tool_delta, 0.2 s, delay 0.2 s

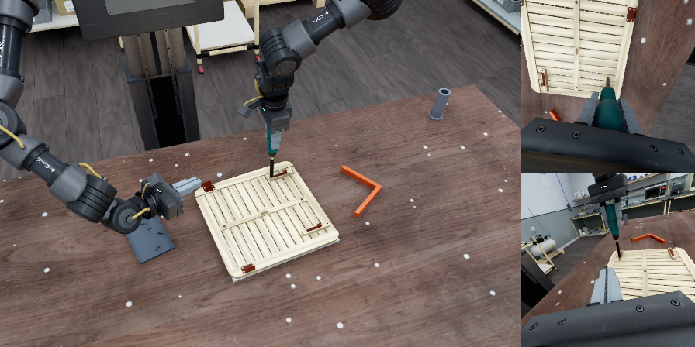R -158 853 740, 70 23 67, 69 0 -72, 2. L 39 827 873, 0 100 0, -31 0 95, 34. Base. Camera 1007, 1 74 67, 100 -1 0

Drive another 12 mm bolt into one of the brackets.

R500499500500500500501 L500500498500500500466 B500500500
